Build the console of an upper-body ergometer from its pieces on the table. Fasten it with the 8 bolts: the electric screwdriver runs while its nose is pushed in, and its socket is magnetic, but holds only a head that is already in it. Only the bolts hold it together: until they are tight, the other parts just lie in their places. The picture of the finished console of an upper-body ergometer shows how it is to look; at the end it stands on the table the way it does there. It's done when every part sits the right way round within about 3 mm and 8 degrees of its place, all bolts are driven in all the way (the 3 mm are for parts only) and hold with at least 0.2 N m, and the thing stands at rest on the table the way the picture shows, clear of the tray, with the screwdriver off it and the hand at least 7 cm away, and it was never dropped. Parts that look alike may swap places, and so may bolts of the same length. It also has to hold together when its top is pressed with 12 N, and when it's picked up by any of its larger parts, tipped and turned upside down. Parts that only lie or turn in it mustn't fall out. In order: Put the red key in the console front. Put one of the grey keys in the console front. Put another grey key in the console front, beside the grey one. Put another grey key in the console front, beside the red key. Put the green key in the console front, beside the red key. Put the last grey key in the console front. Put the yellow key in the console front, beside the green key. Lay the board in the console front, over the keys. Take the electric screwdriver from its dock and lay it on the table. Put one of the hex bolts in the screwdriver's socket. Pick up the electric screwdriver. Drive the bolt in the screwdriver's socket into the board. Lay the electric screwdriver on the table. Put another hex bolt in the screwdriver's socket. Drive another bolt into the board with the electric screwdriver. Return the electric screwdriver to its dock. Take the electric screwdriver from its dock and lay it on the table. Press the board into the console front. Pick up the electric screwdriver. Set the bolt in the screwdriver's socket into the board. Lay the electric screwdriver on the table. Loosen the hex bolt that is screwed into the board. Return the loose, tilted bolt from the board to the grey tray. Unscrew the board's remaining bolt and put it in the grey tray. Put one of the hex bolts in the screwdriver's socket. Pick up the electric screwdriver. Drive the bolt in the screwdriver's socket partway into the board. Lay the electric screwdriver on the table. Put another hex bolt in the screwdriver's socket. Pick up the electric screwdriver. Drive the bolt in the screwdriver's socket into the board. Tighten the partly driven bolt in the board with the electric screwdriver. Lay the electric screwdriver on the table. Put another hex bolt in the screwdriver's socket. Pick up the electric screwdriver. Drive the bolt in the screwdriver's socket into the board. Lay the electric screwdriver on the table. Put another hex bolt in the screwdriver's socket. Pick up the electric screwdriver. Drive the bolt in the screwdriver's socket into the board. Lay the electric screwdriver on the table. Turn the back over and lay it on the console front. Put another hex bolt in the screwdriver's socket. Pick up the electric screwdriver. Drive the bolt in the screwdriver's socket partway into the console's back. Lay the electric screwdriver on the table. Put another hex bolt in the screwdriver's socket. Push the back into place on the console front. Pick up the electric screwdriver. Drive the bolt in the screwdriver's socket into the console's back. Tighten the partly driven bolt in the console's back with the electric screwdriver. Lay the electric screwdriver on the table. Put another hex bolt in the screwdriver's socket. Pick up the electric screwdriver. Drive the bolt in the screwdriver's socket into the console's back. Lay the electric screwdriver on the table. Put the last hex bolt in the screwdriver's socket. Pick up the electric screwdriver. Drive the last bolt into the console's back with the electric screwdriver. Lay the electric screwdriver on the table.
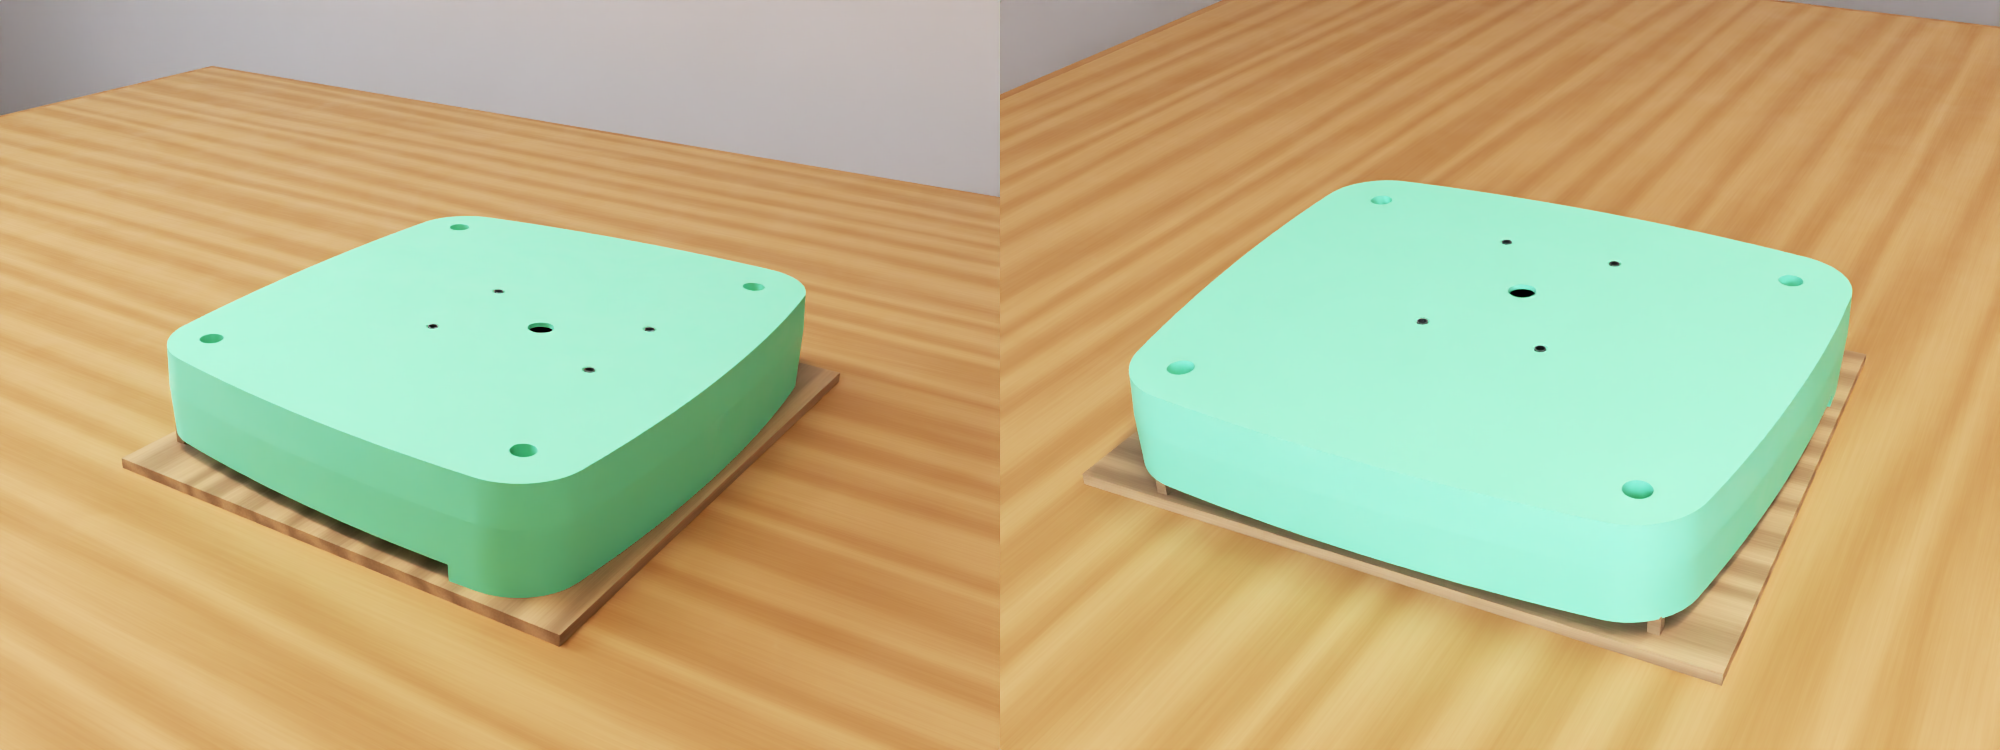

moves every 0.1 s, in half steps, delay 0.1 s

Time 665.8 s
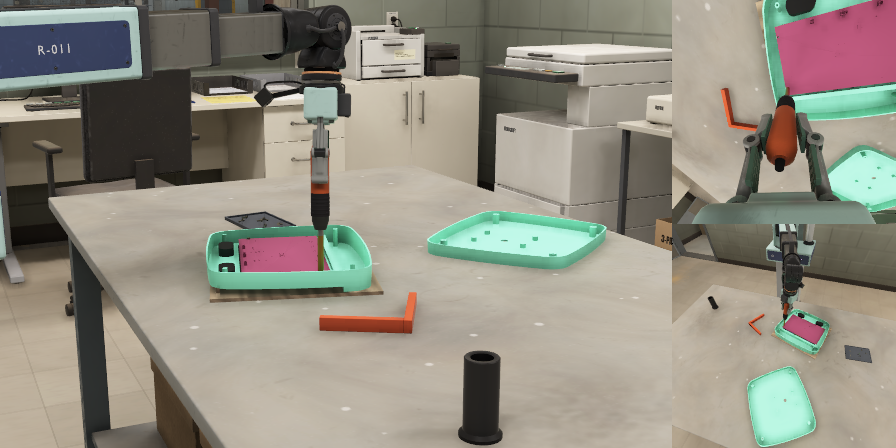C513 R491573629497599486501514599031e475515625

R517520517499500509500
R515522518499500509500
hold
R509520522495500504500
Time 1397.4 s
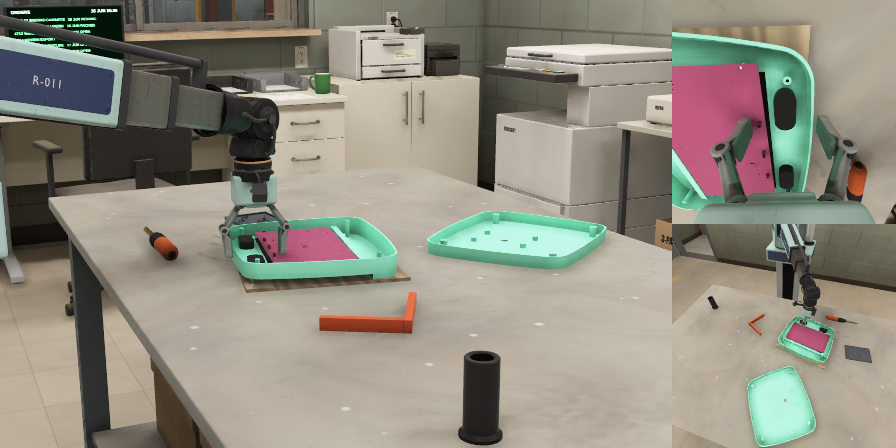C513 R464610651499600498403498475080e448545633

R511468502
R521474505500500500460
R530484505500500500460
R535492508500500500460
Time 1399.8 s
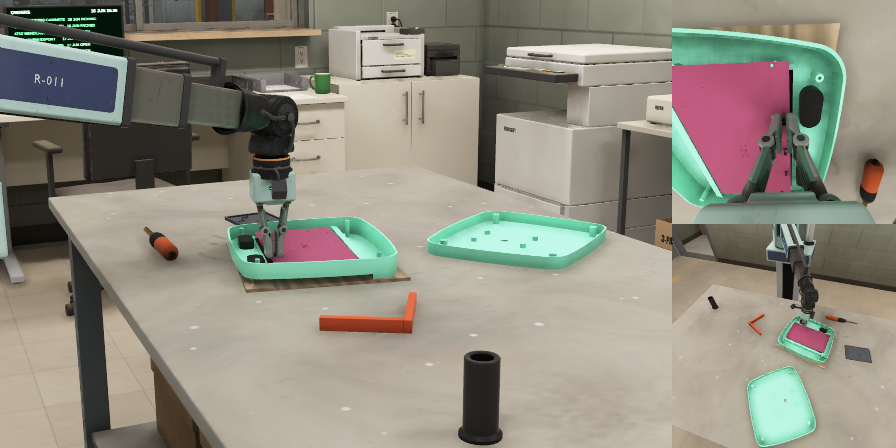C513 R472609653499600499403498476005e455545635

hold
hold
hold
hold
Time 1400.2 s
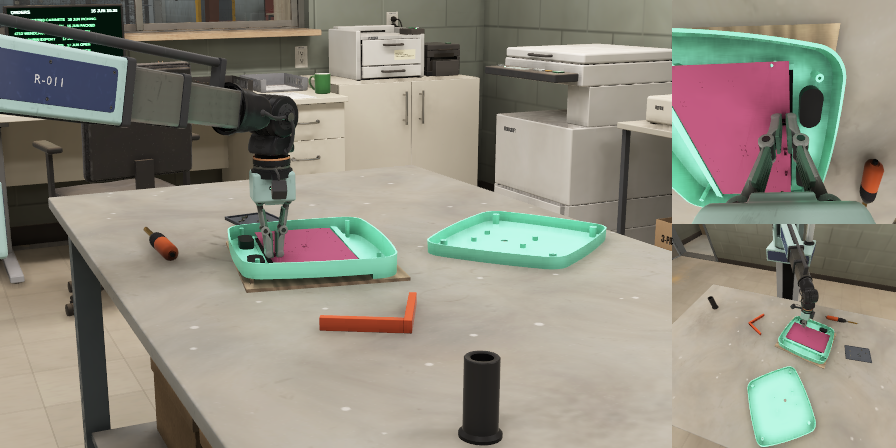C513 R472609653499600499403498476005e455545635

hold
hold
hold
hold
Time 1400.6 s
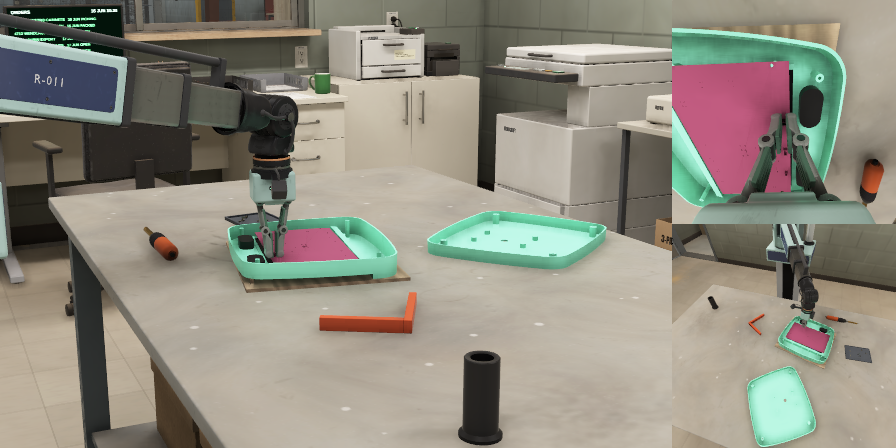C513 R472609653499600498403498476005e455545635

hold
hold
hold
hold
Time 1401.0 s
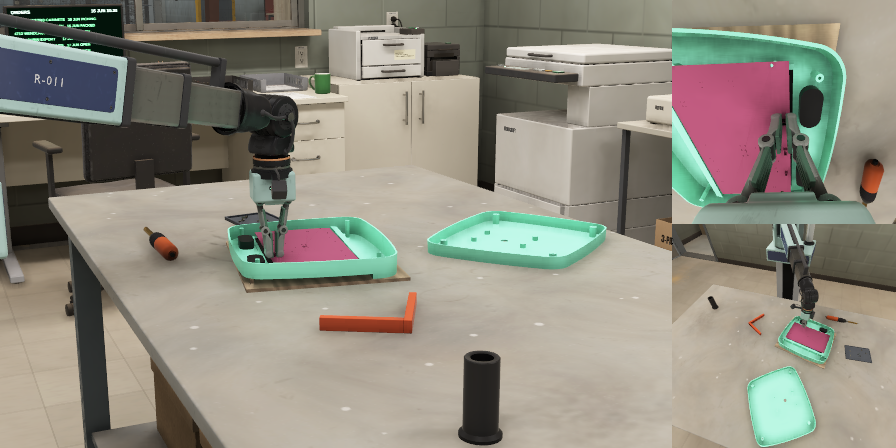C513 R472609653499600498403498476005e455545635

hold
hold
hold
hold
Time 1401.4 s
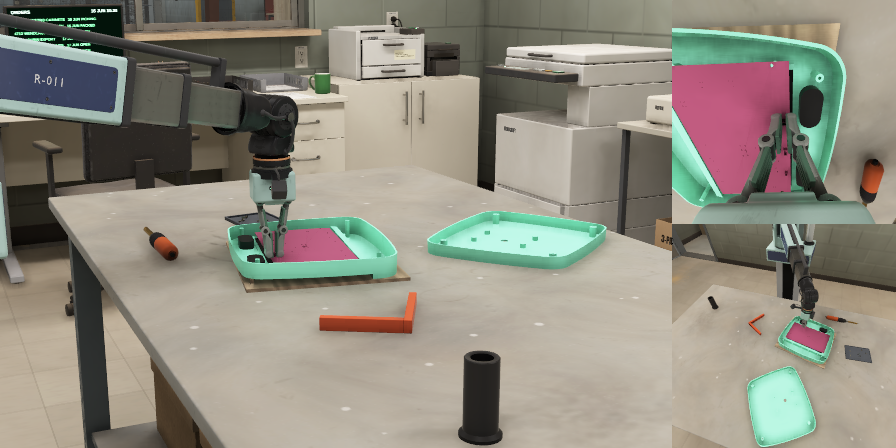C513 R472609653499600498403498476005e455545635

hold
R502500499
hold
hold
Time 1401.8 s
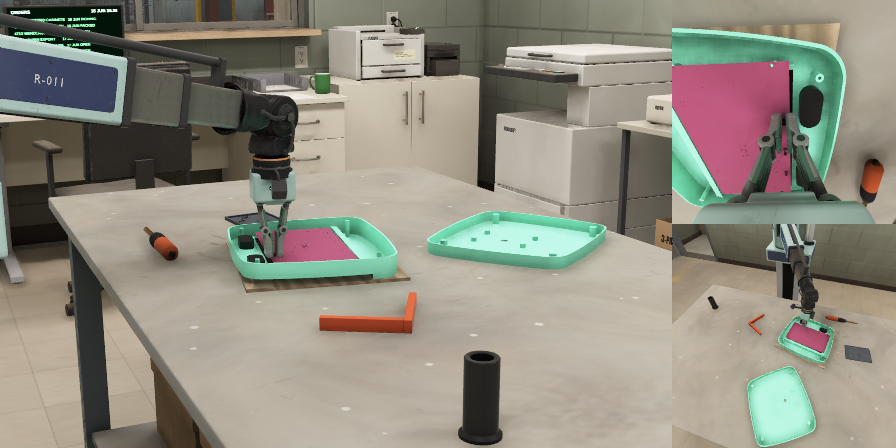C513 R472609653499600498403498476005e455545635

hold
R504500499
hold
hold
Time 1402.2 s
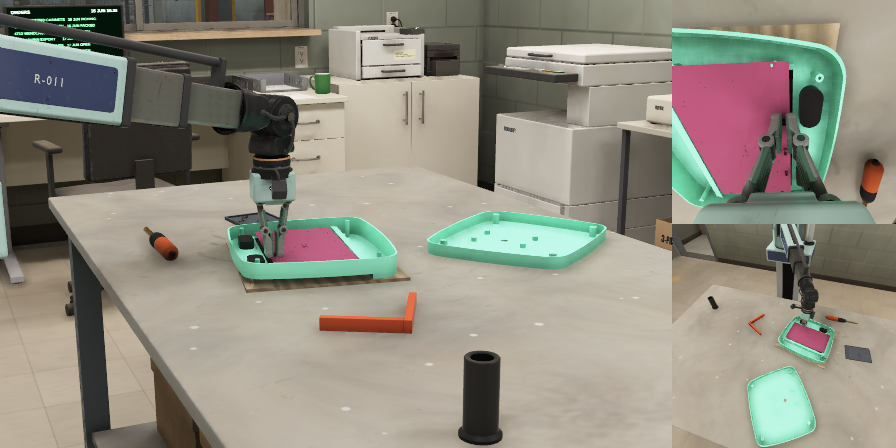C513 R472609653498600499403498476005e455545635

hold
hold
hold
hold
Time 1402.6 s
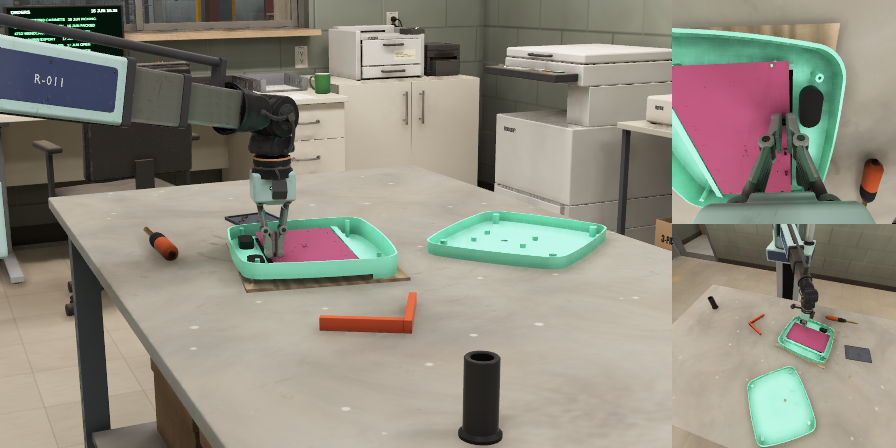C513 R472609653498600499403498476005e455545635

hold
hold
hold
hold
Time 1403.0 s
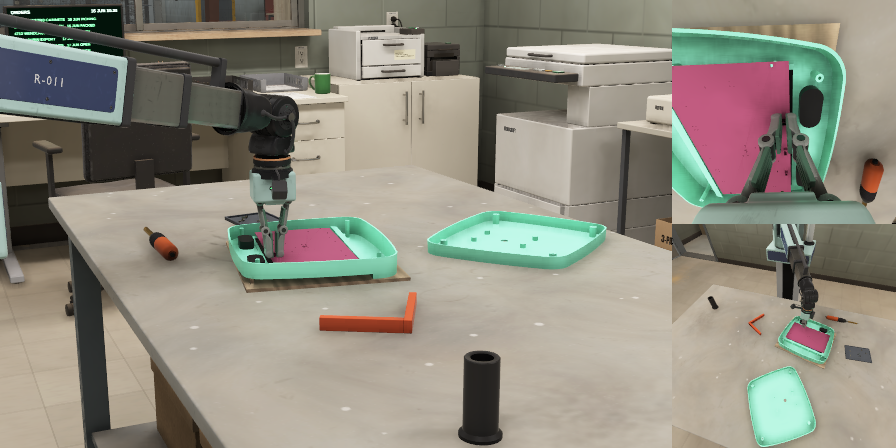C513 R472609652498600499403498476005e455545635

hold
hold
hold
hold
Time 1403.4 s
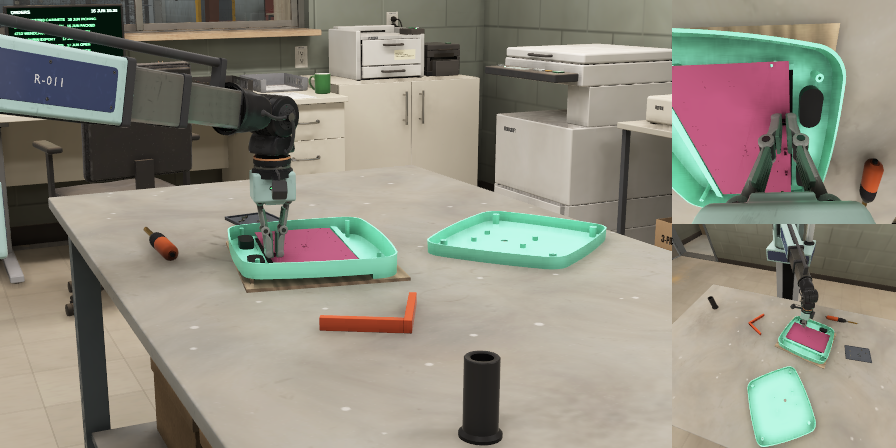C513 R472609652498600499403498476005e455545635

hold
hold
hold
hold
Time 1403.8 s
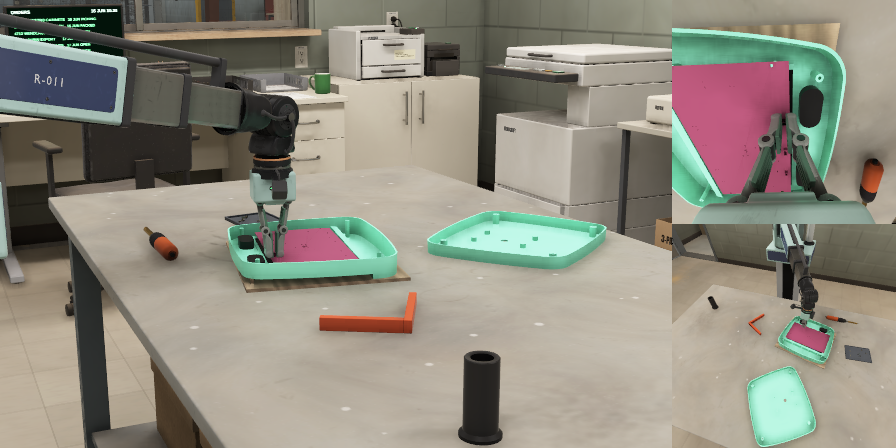C513 R472609652498600499403498476005e455545635

R502498499
hold
hold
hold
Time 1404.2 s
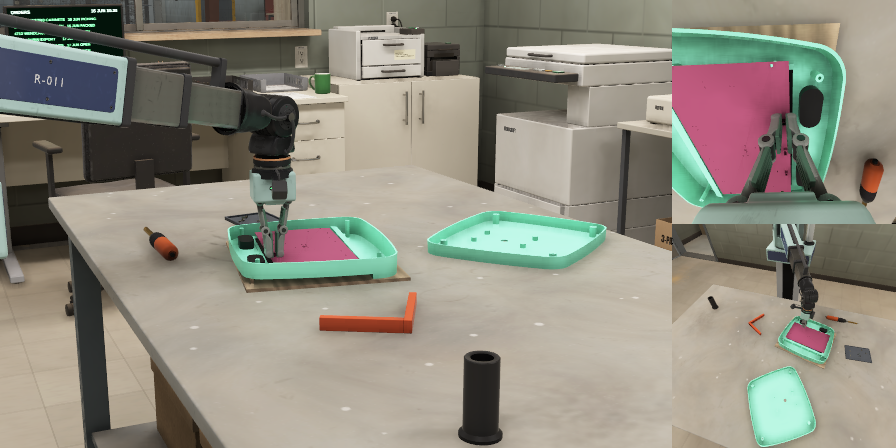C513 R472609652498600499403498476005e455545635

hold
hold
hold
hold
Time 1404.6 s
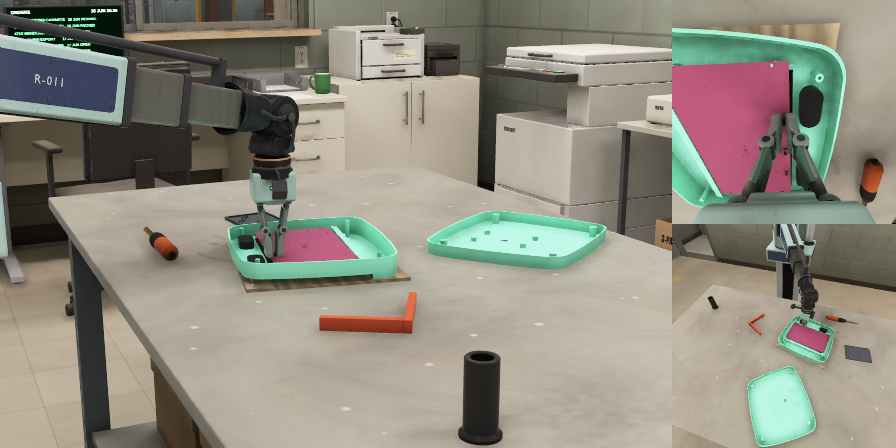C513 R472609652498600499403498476005e455545635

hold
hold
hold
hold
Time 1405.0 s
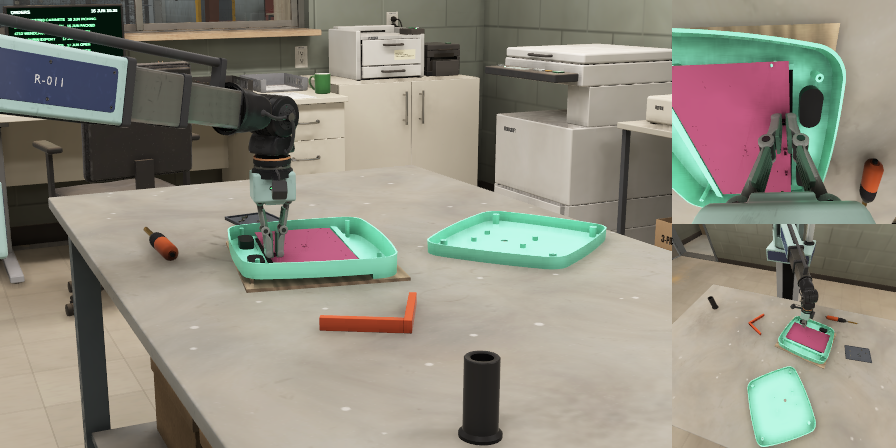C513 R472609652498600499403498476005e455545635

hold
hold
hold
hold
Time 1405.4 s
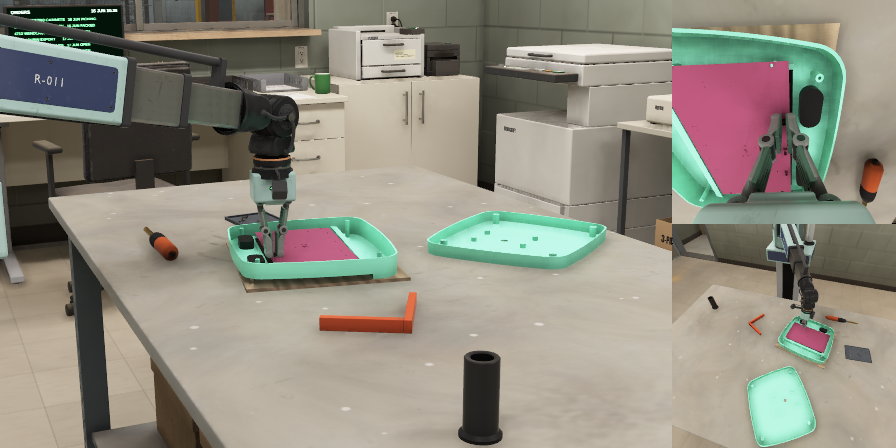C513 R472609652498600499403498476005e455545635

hold
hold
hold
hold
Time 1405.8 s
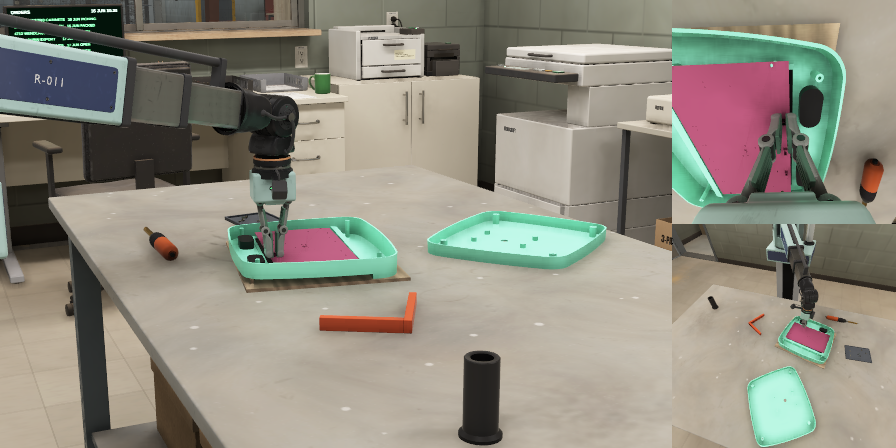C513 R472609652498600499403498476005e455545635

hold
hold
R499496498
hold
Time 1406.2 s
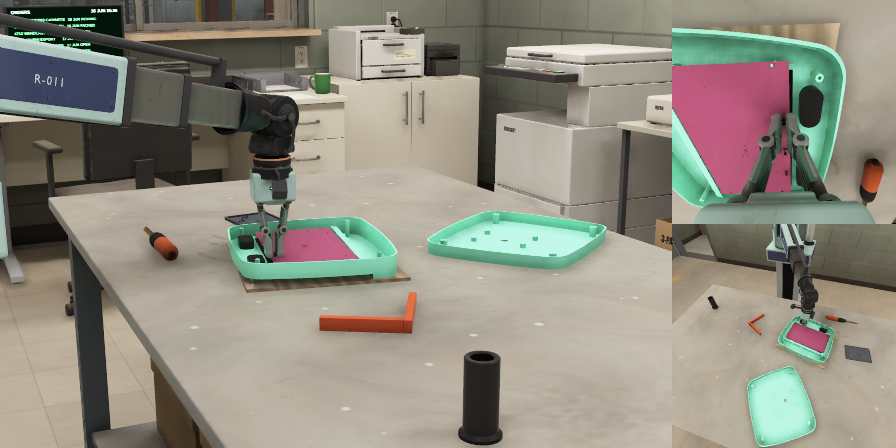C513 R472609652498600499403498476005e455545635

hold
R497496499
hold
hold
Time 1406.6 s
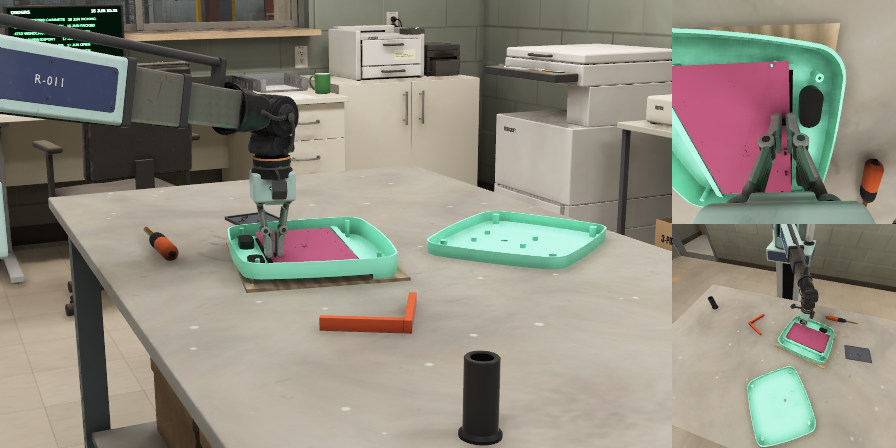C513 R472609652499600499403498476005e455545635

hold
hold
hold
hold
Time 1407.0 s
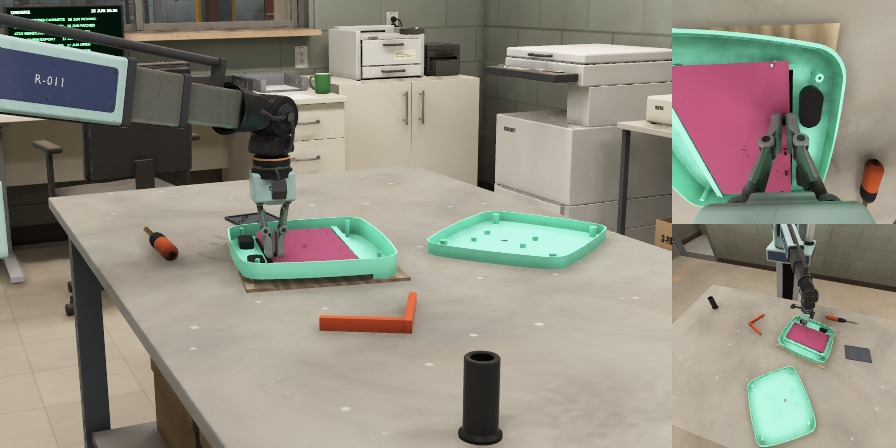C513 R472609652499600499403498476005e455545635

hold
hold
hold
hold
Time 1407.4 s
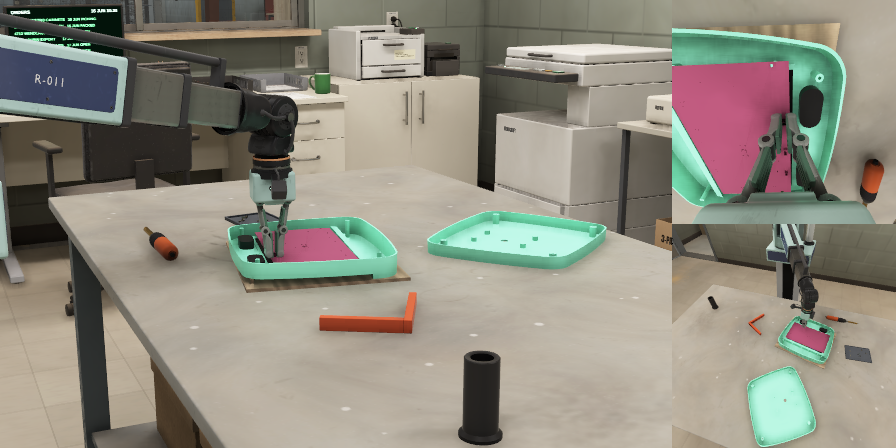C513 R472609652499600499403498476005e455545635

hold
hold
hold
hold
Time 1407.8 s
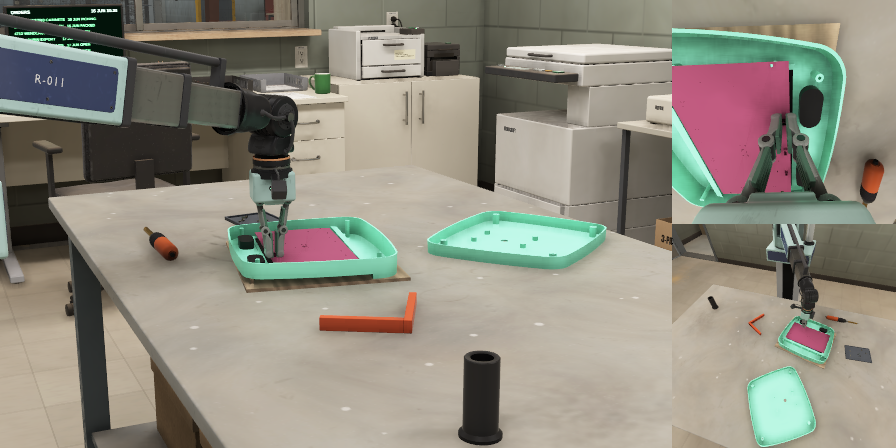C513 R472609652499600499403498476005e455545635

hold
hold
hold
hold
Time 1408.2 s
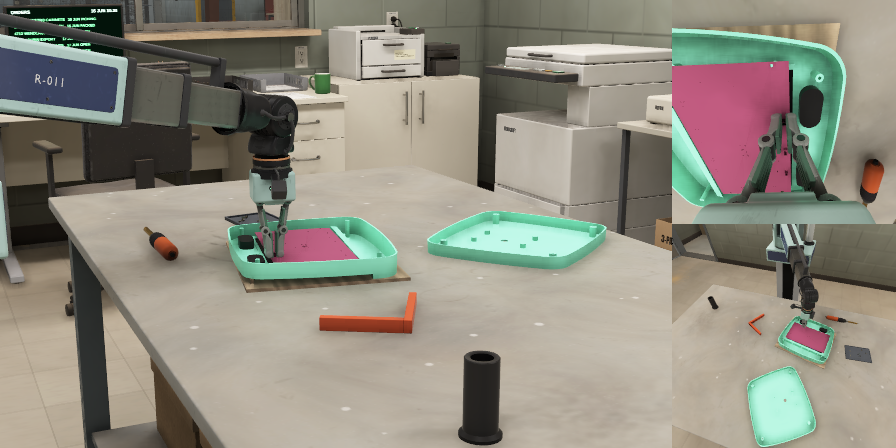C513 R472609652499600499403499476005e455545635

hold
hold
hold
hold
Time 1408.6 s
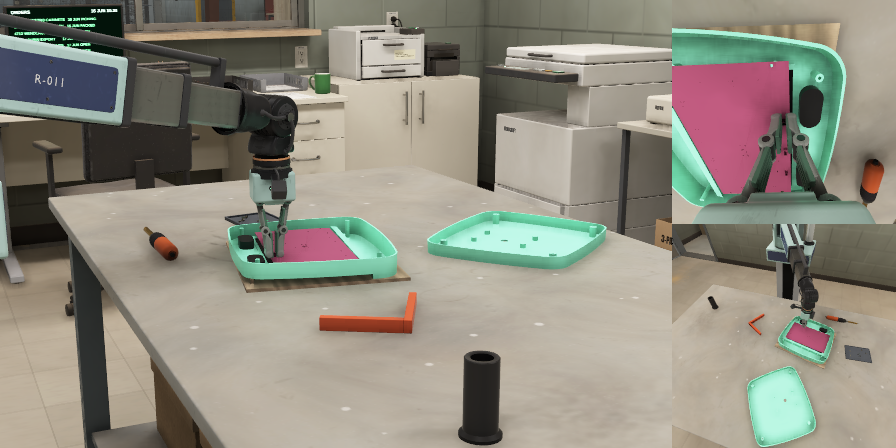C513 R472609652499600499403499476005e455545635

hold
hold
hold
hold
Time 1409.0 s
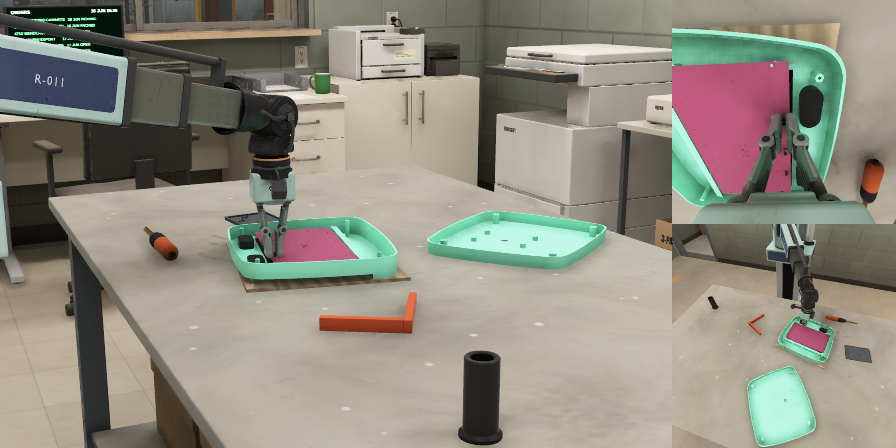C513 R472609652499600499403499476005e455545635

hold
hold
hold
hold
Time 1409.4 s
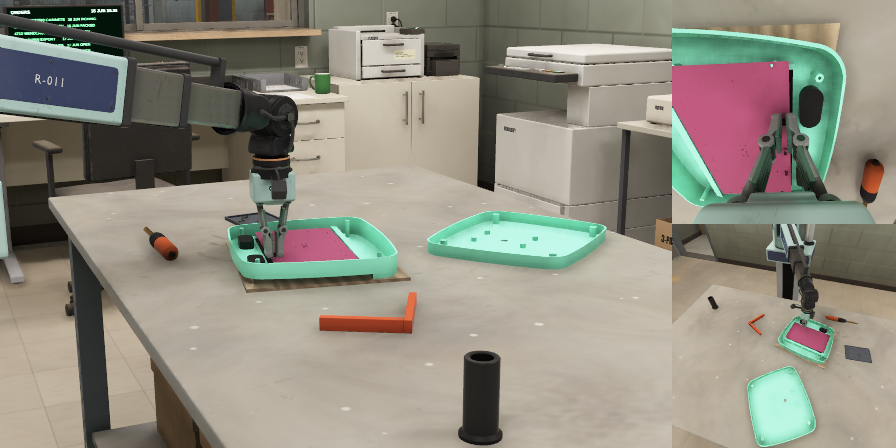C513 R472609652499600499403499476005e455545635

hold
hold
hold
hold
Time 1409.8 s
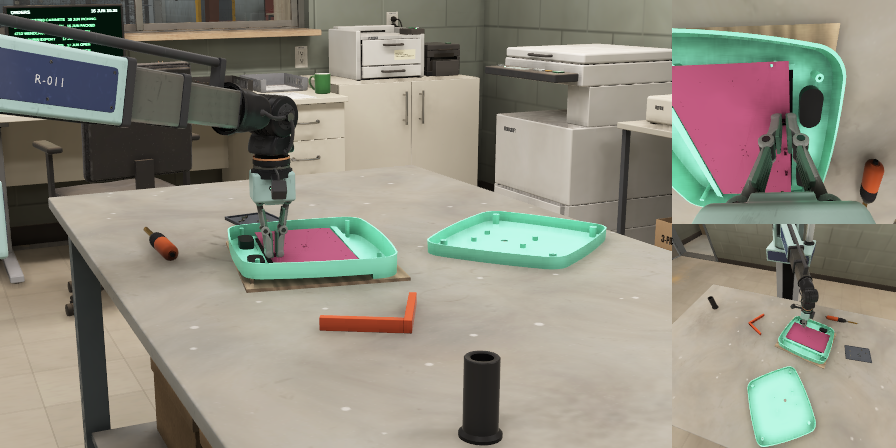C513 R472609652499600499403499476005e455545635

hold
hold
hold
hold
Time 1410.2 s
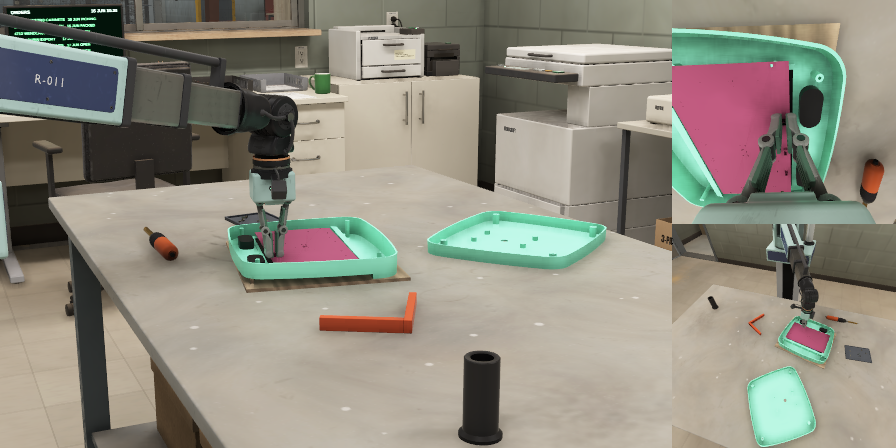C513 R472609652499600499403499476005e455545635

hold
hold
hold
hold
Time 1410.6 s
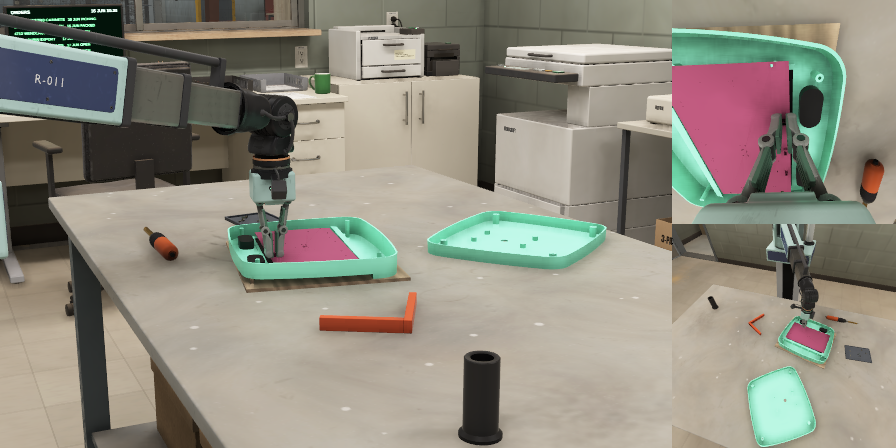C513 R472609652499600499403499476005e455545635

R499498498
R500500500500500500514
R502500499500500500504
hold
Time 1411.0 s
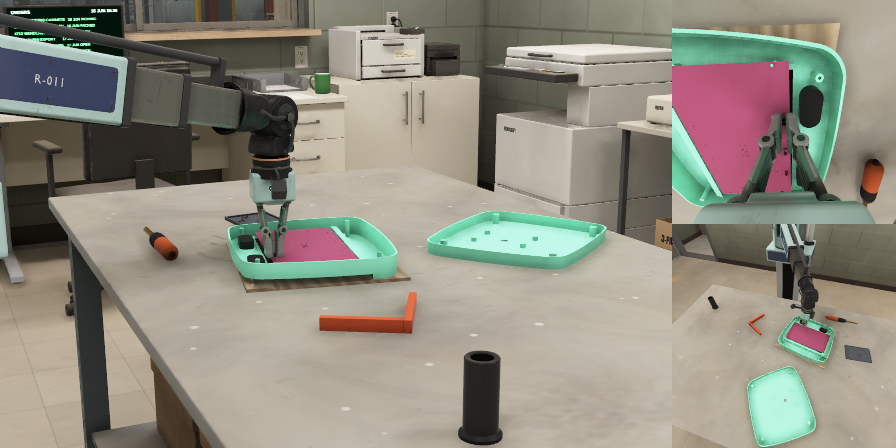C513 R472609652499600499403499476006e455545635

R500502500
hold
hold
hold
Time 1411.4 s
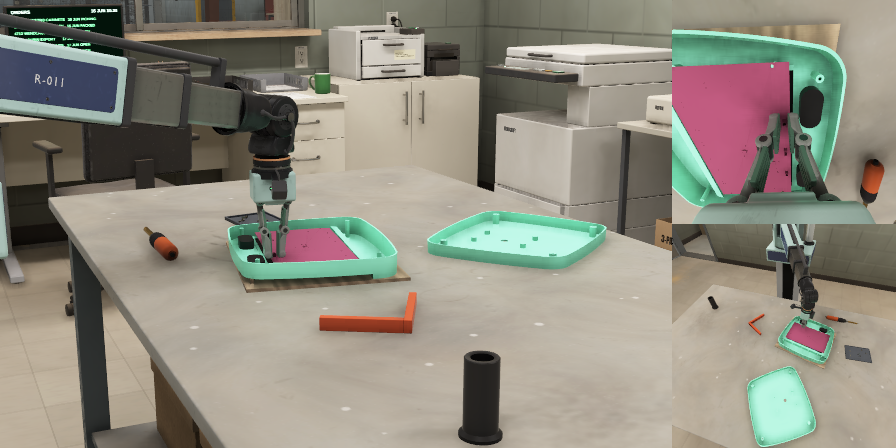C513 R472609652499600499403498476010e455545635

hold
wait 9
R500490500
R501474502
R504462509
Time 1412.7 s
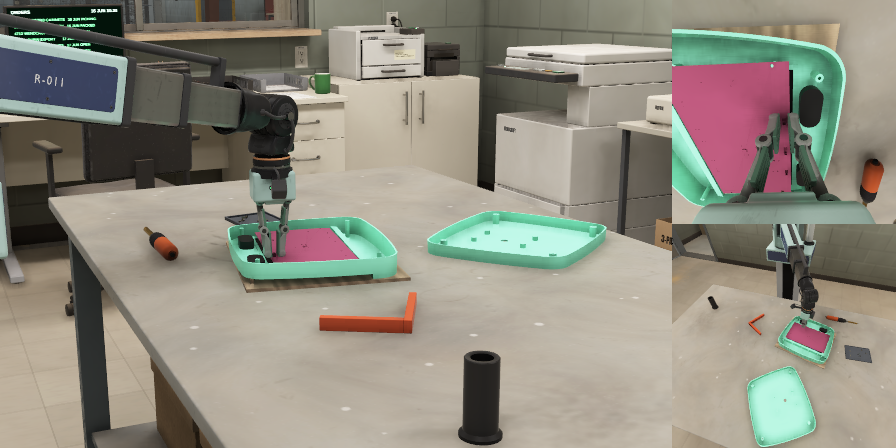C513 R472608652499600499403499476010e455545635

R509458524
R518470547500500500503
R528486571
R533498586
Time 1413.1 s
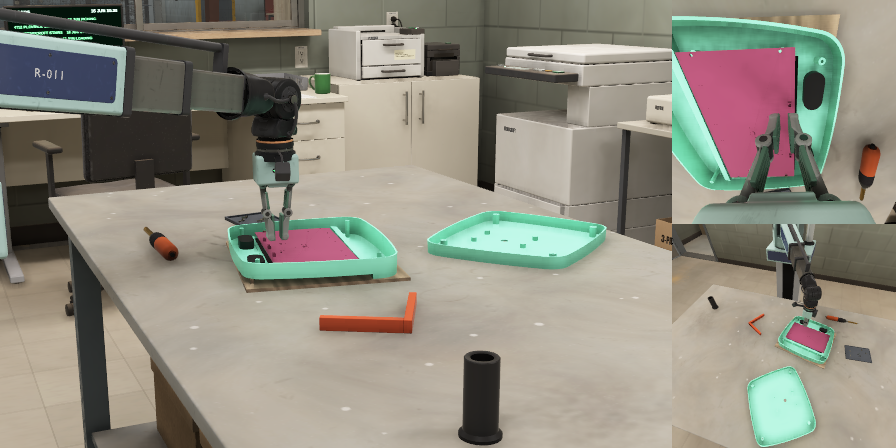C513 R473603656499600499403499476010e456539639

R538502592500502500500
R539502594500502500495
R538500597
R536500598500500500493
